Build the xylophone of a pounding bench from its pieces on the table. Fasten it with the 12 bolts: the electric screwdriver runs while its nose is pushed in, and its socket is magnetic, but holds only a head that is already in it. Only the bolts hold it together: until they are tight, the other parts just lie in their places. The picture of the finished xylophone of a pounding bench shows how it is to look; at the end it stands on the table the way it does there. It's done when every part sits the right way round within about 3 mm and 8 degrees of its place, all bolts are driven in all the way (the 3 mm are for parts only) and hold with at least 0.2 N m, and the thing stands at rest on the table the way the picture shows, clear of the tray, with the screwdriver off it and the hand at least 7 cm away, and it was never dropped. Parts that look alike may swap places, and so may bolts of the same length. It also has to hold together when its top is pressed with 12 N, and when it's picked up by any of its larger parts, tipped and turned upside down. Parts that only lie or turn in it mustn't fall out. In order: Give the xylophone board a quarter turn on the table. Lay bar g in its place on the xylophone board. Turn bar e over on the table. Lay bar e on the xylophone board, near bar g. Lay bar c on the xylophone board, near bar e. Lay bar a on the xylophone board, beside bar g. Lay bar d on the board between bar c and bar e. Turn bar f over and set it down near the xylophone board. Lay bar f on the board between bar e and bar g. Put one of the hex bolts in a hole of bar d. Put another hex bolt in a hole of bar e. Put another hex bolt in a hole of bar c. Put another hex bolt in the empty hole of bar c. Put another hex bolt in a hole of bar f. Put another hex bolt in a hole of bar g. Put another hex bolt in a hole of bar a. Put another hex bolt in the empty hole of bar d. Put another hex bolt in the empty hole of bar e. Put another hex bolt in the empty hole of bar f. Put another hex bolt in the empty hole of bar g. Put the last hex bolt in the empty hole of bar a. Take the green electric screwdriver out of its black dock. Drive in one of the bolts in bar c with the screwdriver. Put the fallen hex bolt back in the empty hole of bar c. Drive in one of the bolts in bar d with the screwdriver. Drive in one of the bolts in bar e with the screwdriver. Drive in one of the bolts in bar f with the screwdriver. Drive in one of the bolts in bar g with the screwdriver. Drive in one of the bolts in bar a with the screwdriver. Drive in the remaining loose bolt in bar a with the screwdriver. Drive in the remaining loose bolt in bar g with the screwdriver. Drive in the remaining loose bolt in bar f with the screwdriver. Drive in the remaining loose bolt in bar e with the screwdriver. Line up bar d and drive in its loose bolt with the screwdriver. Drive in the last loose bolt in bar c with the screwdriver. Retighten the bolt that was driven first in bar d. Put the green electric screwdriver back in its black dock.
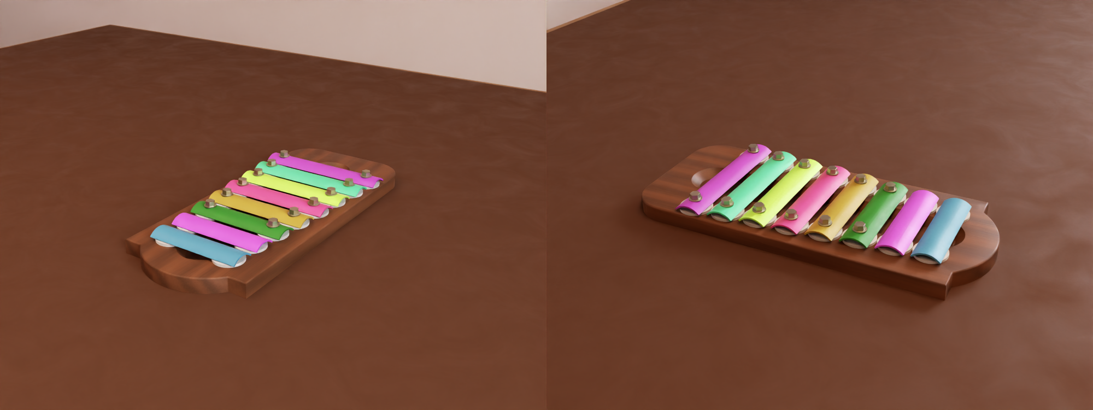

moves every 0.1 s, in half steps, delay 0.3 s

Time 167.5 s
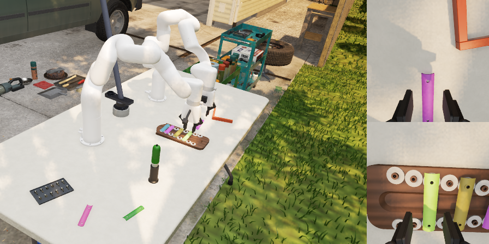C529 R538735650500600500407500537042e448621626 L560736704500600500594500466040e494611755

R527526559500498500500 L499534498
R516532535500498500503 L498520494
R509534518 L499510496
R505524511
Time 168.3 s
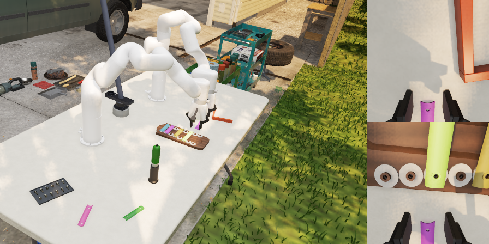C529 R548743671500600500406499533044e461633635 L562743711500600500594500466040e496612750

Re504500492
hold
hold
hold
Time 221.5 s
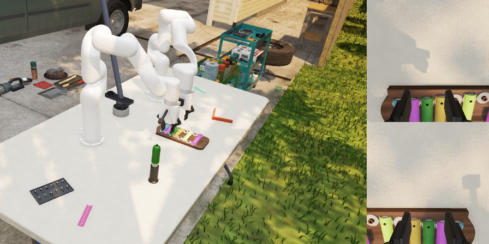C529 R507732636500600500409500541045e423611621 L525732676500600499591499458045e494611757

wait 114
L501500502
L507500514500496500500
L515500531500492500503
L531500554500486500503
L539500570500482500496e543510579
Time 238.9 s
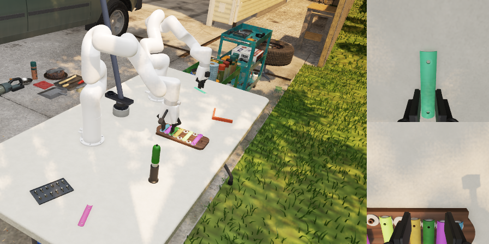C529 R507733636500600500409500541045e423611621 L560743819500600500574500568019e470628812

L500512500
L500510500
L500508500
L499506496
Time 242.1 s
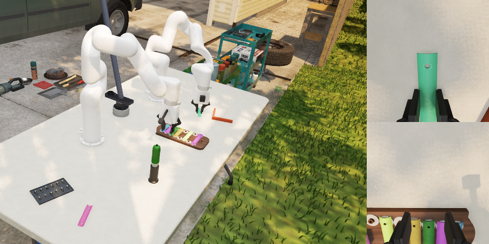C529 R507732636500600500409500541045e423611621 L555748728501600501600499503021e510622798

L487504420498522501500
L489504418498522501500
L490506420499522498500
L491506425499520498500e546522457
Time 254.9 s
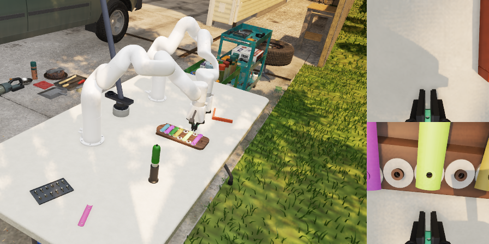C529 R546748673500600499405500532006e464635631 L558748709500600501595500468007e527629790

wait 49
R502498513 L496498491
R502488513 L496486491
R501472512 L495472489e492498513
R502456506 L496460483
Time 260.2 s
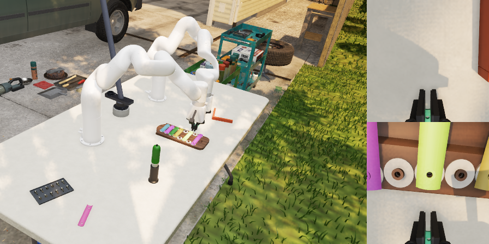C529 R546748673499600499405500532006e464635631 L558748709500600501595500469007e527628790

R497456492503500498500 L492462469498502501500
R492472469503502498500 L489474447498504501500
R487484451 L485488426498506501500
R484490436503504498500 L484494410497506499500
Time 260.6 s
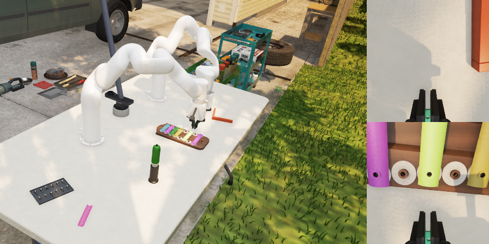C529 R546743672499600499405500532006e463633631 L557742708501600501595500469006e525628792

R482492430503506498500 L482494404497506499500e540514440
R483494427503506501500 L482494401496508501500
R485494426503504501500 L482494401
R483494427502504499500 L481494402497506499500
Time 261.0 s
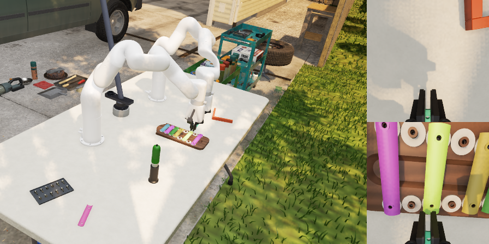C529 R542740659500600499406500535006e458628626 L555740694501600502594500466006e529628784

R483494427502504499500 L479492403497508499500
R485494438502504499500 L481496414
R489496447 L484498422496504501500
R490500463503502498500 L485502438496504501500
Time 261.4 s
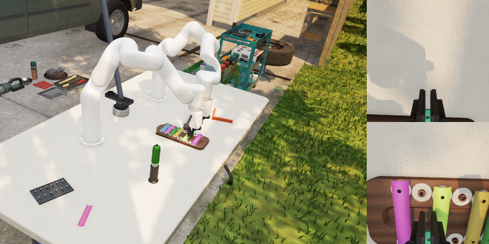C529 R538740641499600499408500539006e453623620 L552740675500600502592500462006e537632770

R495506482 L488504457497504499500
R501510497 L492508474
R503512508 L493510486
hold
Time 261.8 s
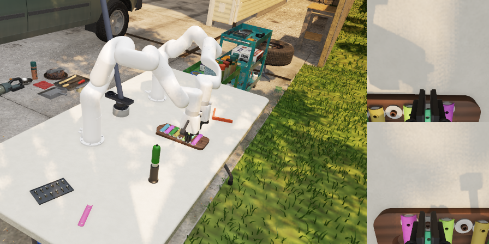C529 R535741629499600500409500542006e449621617 L551741663500600501591500459007e540636759

hold
R503496512 L495496489
hold
hold
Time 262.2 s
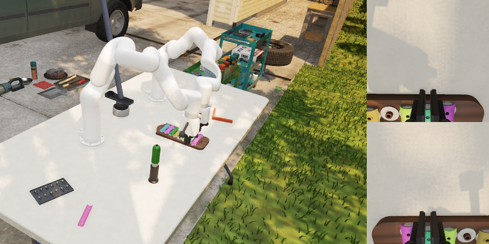C529 R535743627499600500409500542006e450622616 L550743661501600502591500459006e541637757

hold
L494496492
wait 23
R503498512 L493498490
R503500512 L493500490
R503502512 L493500490
R504502514 L493500490
hold
hold
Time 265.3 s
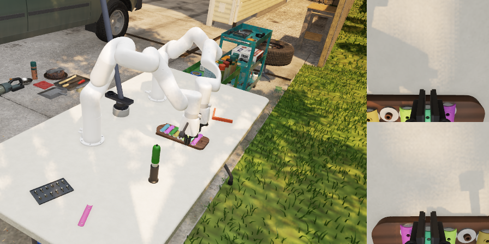C529 R535743627499600500409500542006e450622616 L550743661501600501591500459006e541637756

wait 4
R503498512 L494496492
R503498508 L496498493
R502498506 L498498497
R502500503e500500493 L499500498
R500500500 L500500500
R498500497500500500500 L501498502
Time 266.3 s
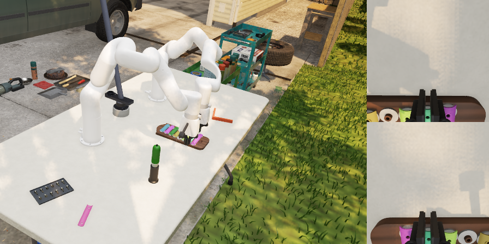C529 R535744627499600500409500542006e450622616 L550744662501600501591500459006e542638756

R498494494 L503494505
R498482494 L504484507
R497474492500500500509 L502476506500500500510
R496476493500500500500 L502474506
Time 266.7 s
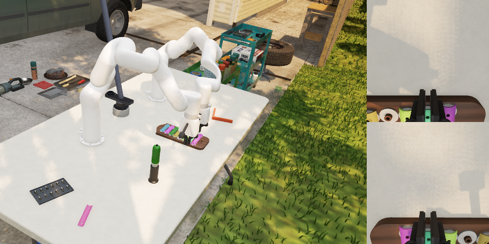C529 R535744627500600500409500541006e450622615 L550743662500600500591500458006e542638757

R495478489500500500523 L505478511500500500523
R496476486 L507476514e496494522
R494474484500500500527 L506474513500500500517
R493476486 L507476514
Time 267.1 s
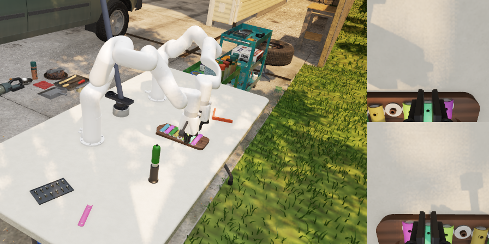C529 R534740626500600500409500541007e447620615 L551739663501600500591500458015e540635759

R495480489500500500513 L504480509501500502509
R497488492 L506488508501500502500
R497492495 L503492505
hold
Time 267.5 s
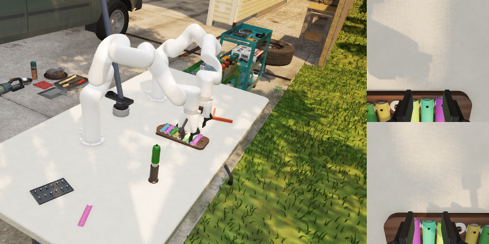C529 R533734623500600500409500541041e443618615 L552734666501600500591499458041e539633764

hold
hold
hold
hold
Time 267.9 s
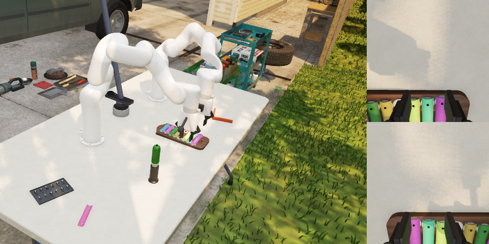C529 R532732622500600500409500541045e442617615 L553732667500600500591500458045e538633765

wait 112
L500490500
L500472500
L502448506
L503428519
L508432545
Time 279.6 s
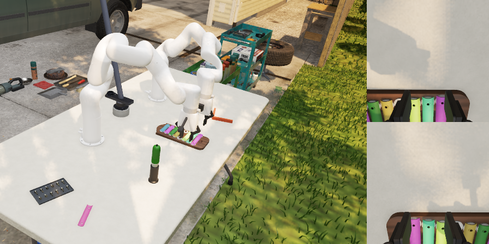C529 R532733622500600500409500541045e442617615 L553731667500600500591500458045e538632765

L511456574e468482574
L515482598
L513492602e470502592
L510498606
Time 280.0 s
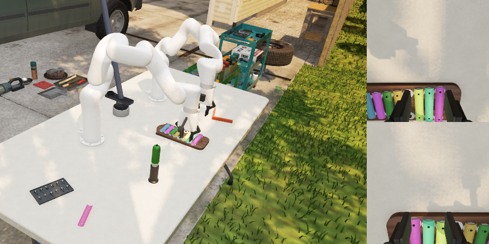C529 R532733622500600500409500541045e442617615 L554718673501600500591499458045e532627771

L511502608e465518595
L510502606
L511502603e457528586
L511502603
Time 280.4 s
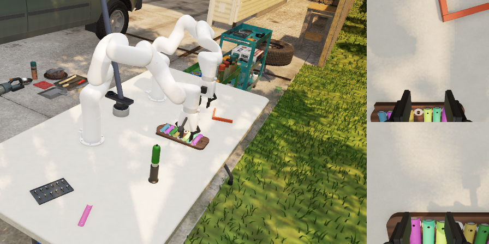C529 R532733622500600500409500541045e442617615 L556716695500600500591500458045e525627790

L513502599e448532573
L511500582
L508502559
L503502534
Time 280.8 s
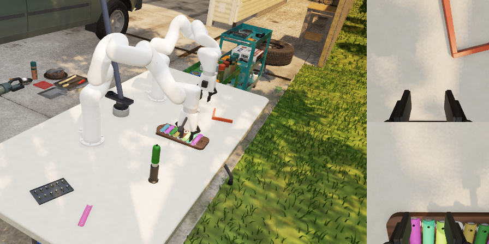C529 R532733622500600500409500541045e442617615 L559716716500600500591500458045e515633809

L503500515
hold
L500500500
Le504504502
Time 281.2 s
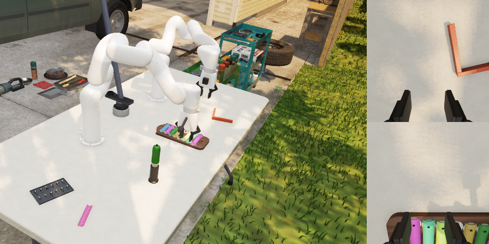C529 R532733622500600500409500541045e442617615 L560717727500600500591500458045e507637818

hold
hold
hold
hold
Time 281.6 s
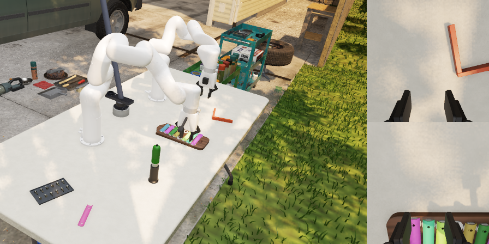C529 R532733622500600500409500541045e442617615 L560717727500600500591500458045e508637818

Le472462476
Le441424443
L500498500e428414423
Le430426419
Le436440418
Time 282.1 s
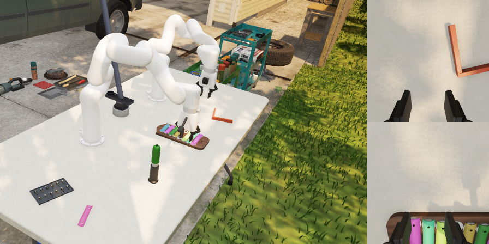C529 R532732622500600500409500541045e442617615 L560717727500600500591500458045e506634816

L500502500e442454421
Le450466428
Le455474432
Le461480437
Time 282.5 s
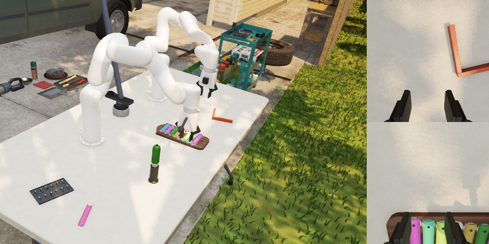C529 R532733622500600500409500541045e442617615 L560716727500600500591500458045e492618800

Le466486446
hold
Le491498487
hold
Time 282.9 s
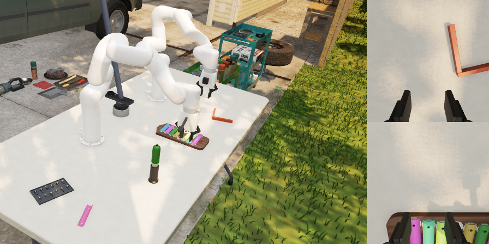C529 R532733622500600500409500541045e442617615 L560717727500600500591500458045e482612785

hold
hold
hold
L500500500
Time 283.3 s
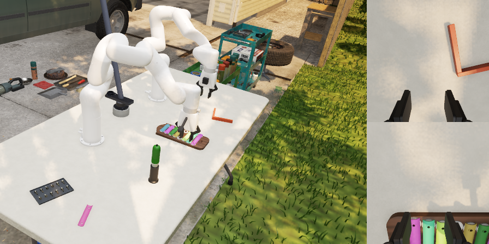C529 R532733622500600500409500541045e442617615 L560717727500600500591500458045e480611780

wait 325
R496500498
R482498491
R463496481500498500500
R441494469500496500500
R422492463500494500500
R411492453500494500500
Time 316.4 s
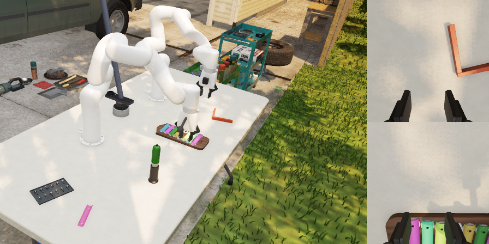C529 R531732621500600500409500541045e441617615 L560717727500600500591500458045e480611780

R406492449500494500500
R409494445501496502500
R411492442501494502500
R414492435500494500500
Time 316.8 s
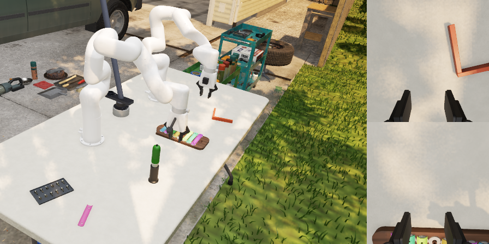C529 R516731613501600500407501538045e428612616 L560717727500600500591500458045e480611780

R417494437500494500500
R421496432500494500500
R425496427501494502500
R426498424499494503500
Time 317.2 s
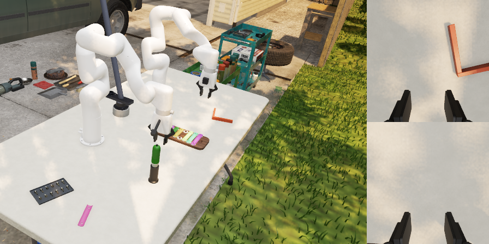C529 R497729601501600500406501534045e411610620 L560717727500600500591500458045e480611780

R430498424498492501500
R432500416500494500500
R438500417500494500500
R438502417498494501500
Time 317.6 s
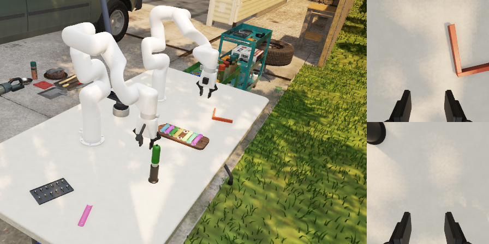C529 R481729586500600500404500529045e400611623 L560717727500600500591500458045e480611780

R437502412498494501500
R441502414498494501500
R440502410498494501500
R446502411498492501500
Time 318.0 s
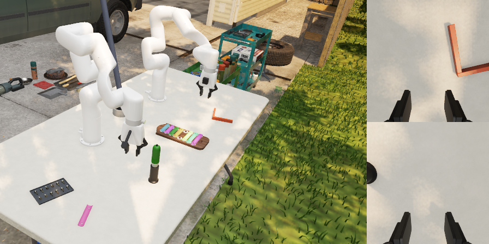C529 R467729569501600500403501525045e396611624 L560717727500600500591500458045e480611780

R448504407500494500500
R453504407500494500500
R453506404498494501500
R460506404498494501500
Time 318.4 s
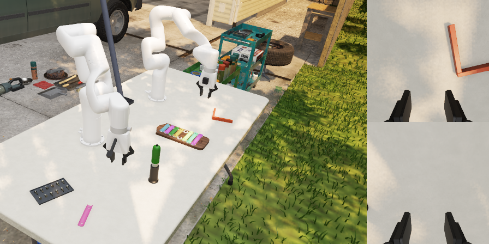C529 R454729550501600500402500520045e400610620 L560717727500600500591500458045e480611780

R463508400500494500503
R470510397500494500500
R477510400498494501500
R484512396498494501496
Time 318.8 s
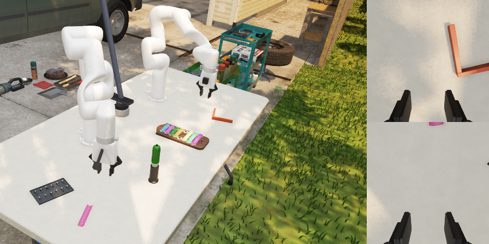C529 R444730530500600500401500515045e410610610 L560717727500600500591500458045e480611780

R487512393498494501500
R487514398500494500500
R490516406499494498500
R491530432
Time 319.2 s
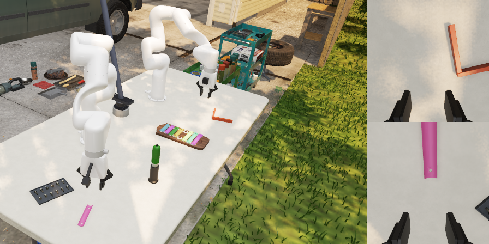C529 R439732509500600500401500511047e423614596 L560717727500600500591500458045e480611780

R496540462
R499544484
R499534496
R500518500
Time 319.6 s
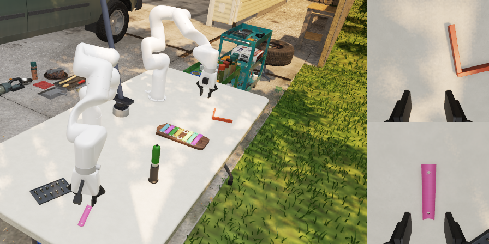C529 R436736490500600501400500507044e431623581 L560717727500600500591500458045e480611780

hold
hold
hold
hold
